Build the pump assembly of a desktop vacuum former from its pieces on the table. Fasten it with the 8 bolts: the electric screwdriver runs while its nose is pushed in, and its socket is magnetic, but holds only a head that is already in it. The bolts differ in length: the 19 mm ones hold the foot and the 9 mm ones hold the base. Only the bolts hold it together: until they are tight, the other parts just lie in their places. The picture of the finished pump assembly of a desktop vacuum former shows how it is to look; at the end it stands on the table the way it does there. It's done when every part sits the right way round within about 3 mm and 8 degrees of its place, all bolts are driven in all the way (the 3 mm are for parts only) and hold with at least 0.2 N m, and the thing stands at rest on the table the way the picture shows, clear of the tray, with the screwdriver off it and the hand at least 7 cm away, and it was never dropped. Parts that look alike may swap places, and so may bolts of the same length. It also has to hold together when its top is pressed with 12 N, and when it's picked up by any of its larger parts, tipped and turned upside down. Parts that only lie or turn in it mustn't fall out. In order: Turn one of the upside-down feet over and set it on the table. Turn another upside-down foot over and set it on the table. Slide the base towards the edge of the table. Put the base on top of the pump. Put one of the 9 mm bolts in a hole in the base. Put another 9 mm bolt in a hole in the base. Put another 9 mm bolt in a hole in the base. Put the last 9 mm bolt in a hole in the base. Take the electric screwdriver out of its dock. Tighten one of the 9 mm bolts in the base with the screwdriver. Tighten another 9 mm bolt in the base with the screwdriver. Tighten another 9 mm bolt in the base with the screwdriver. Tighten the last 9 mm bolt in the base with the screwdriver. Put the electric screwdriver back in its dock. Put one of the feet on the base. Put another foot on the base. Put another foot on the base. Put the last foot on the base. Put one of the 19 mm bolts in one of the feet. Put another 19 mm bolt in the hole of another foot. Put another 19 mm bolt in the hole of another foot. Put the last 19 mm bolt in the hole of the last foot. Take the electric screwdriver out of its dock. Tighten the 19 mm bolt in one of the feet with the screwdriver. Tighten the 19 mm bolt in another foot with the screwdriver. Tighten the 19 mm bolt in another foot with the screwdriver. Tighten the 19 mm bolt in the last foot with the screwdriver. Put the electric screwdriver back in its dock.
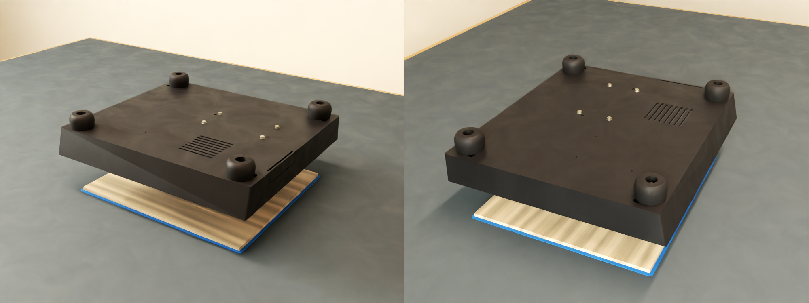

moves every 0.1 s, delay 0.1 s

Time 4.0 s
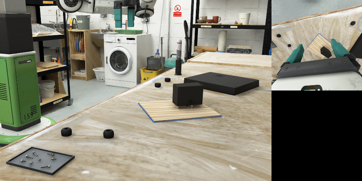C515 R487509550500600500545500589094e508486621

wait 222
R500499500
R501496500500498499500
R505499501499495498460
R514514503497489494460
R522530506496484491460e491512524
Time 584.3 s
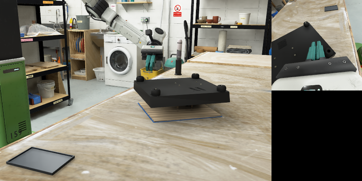C515 R512551539483552416402500520006e450486608

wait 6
R499500500
R493501501
R487501503
R480501505
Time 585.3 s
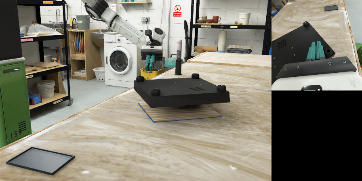C515 R511551539482552416402500521006e449486608

R477502505
R482506504
R491508502
R497507501
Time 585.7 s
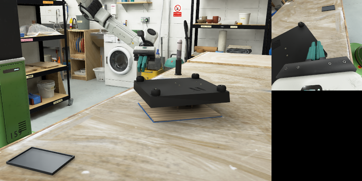C515 R502553541483552416402500520006e441486609

R499505500
R500504500
hold
R500501500
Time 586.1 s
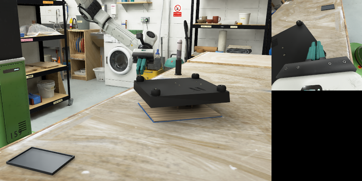C515 R502555541482552416402500521006e441487608

R500501500
hold
hold
R499500500
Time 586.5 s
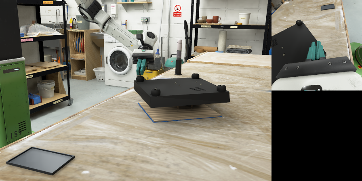C515 R502556541482552416402500521006e441488608

hold
R500500499
R501500499
R501500500
R501500501
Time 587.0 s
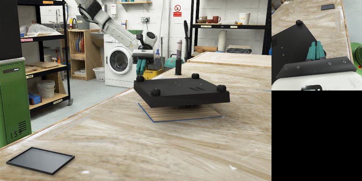C515 R502556541482552416402500521006e441488608

R500500502
R499500501
R498500500
R498500498e501497501
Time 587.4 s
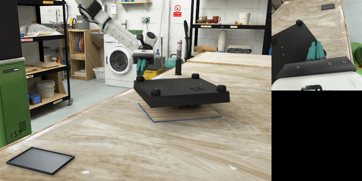C515 R502556542482552416402500521006e441488608

R499501497
R500501497
R502501498
R502501499
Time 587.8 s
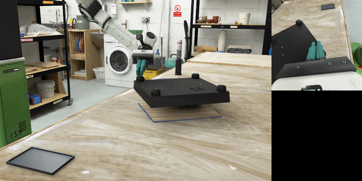C515 R502556541482552416402500521006e441487609

R501501501
R500500503
R499500502
R498499500
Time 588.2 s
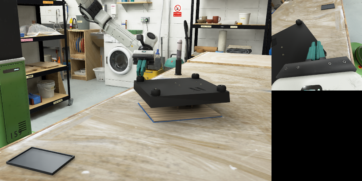C515 R502556542482552416402500521006e442487608

R498499499
R499499498498500500500
R501500499496500501500
R502500500494500501500
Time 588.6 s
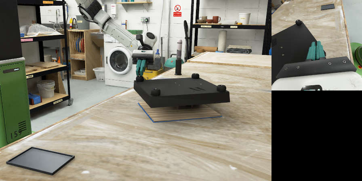C515 R502556541482550415402500521006e441488608

R502499502492501502500
R502499503490500502500
R501500504489500502500e502517488
R499500504488500503500e500521485
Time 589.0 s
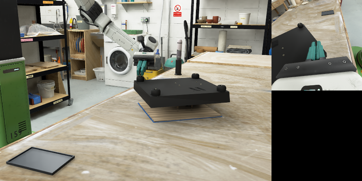C515 R503556542481539410402500521006e442494604

R499500503489500503500
R500499501490500502500
R500499500494500501500
R500500500
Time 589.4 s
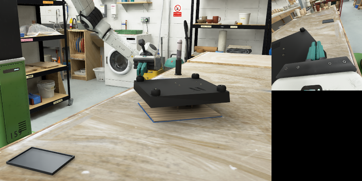C515 R503556543480524405402500521006e443499599

hold
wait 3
R500500500
R501501500
hold
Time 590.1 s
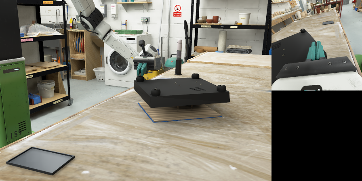C515 R503556544480523405402500521006e444499599

R500500499500500500515
R500500499500500500504
R500500500
hold
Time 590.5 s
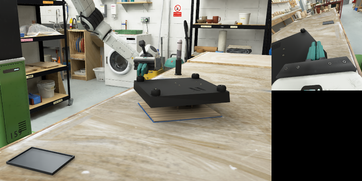C515 R503556543480523405402500521008e444499599

hold
hold
hold
hold
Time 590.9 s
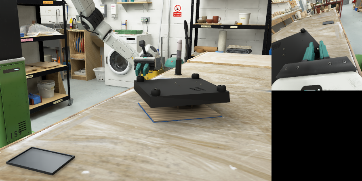C515 R503556543480523405402500521013e444499599

hold
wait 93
R500498500500500500538
R500492501
R502484504501501498500
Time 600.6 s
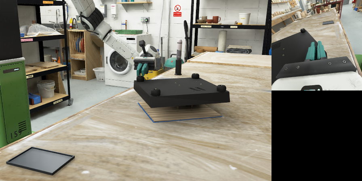C515 R503556543480523405402500521010e443499600

R506478515504505488500
R510476527508510478500
R513475537510513472500
R515475541511516471500e510464521
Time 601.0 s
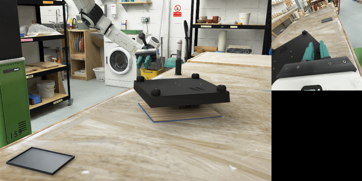C515 R506547551477536409407518531032e444490606

R514475543511517471500
R513476543512519472500
R513478541512520473500e507465514
R514480539512521473500
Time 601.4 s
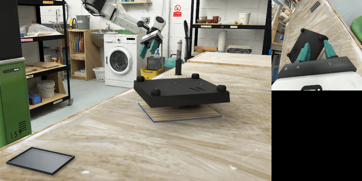C515 R511538567476557421428543554048e447479612

R512482538512523474500
R510483537513525476500e502469510
R509484535514526477500
R509485533514527478500
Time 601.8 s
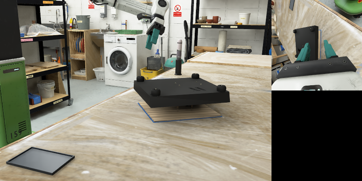C515 R517529585479581445475550583048e448462618

R507487531515528479500e495473507
R507489529515529481500
R506492528516530483500
R505495528516530485500e491480505
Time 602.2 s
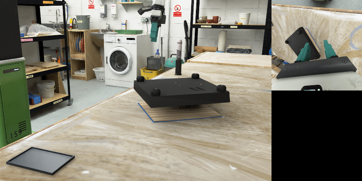C515 R520524598487595471525531592048e446452620

R503497525516528487500
R501499519514525490500
R499499509510519493500
R498499501507512496500
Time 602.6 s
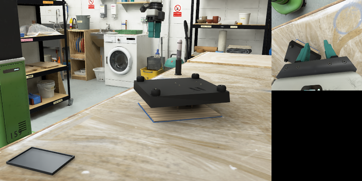C515 R521523608498600495562505578048e442447622

R498499498504505498500
hold
hold
hold
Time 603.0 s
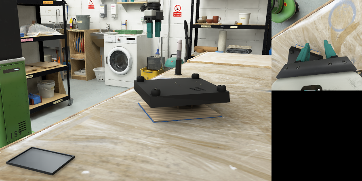C515 R520523607501600500568499573048e441446622

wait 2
B500503500
B500508500
B500513500
B500517501
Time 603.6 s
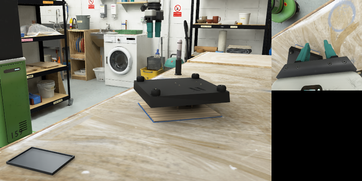C515 R521523609501600500568499574048e442446623

B500522501
B500527500
B500532500
B500536501
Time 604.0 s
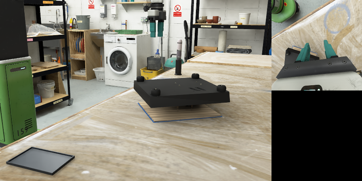C515 R526523619501600500568499574048e448446635

B500539501
B500542501
B500545501
B500547501
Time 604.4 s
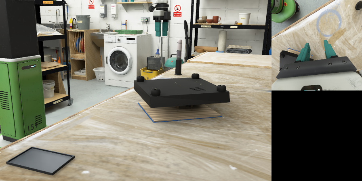C515 R533523633501600500567499574048e454446647

B500549501
B500550501
B500550501
B499550502
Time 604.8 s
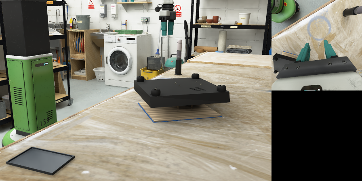C515 R545523655501600500567500574048e466446672

B499550502
B500549501
B500547501
B500545501
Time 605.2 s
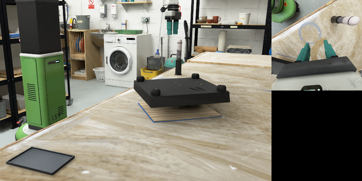C515 R554523675501600500567500574048e476446691

B500543501
B500540501
B500536501
B500532500
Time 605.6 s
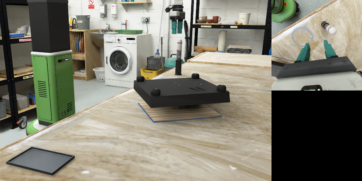C515 R563523692501600500567500575048e484446707

B500528500
B500523501
B500519501
B500514500
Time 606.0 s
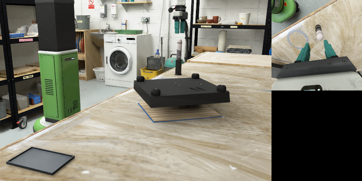C515 R568523703501600500567500575048e489446717

B500508500
hold
hold
hold
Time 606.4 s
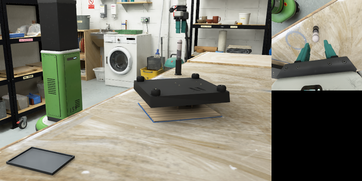C515 R569523705501600500566500575048e490446719

hold
hold
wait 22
R497506500
R495513500
